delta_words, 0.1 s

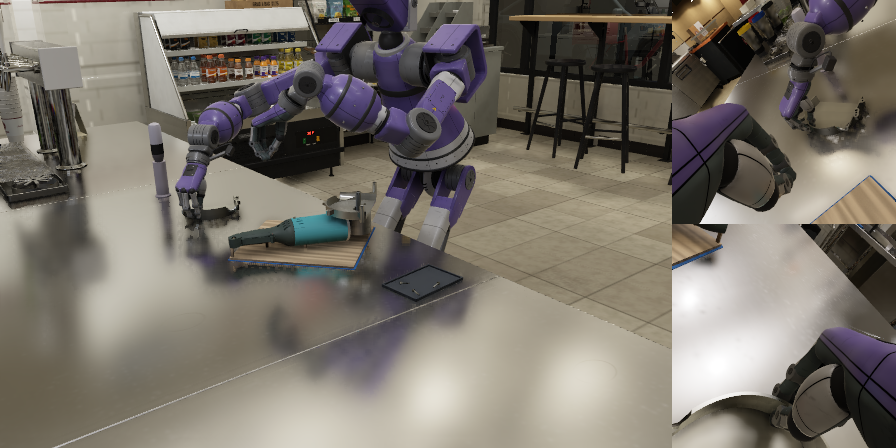R -397 554 1614, 0 100 -1, -29 -1 -96, 0, tips 15 40 124, 24 50 125, 6 51 125, -10 43 56. L -170 362 1491, -6 100 2, 93 7 -36, 0, tips 15 -52 120, 20 -58 126, 4 -50 123, -12 -51 120. Base. Camera 572, -1 34 94, 100 2 0

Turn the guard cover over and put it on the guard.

R up 2 tipaway 0t504539477i494478488m498481488r500500500 L tipaway 0 open 1t502490495i500514494m501501499r500497501 B500500500
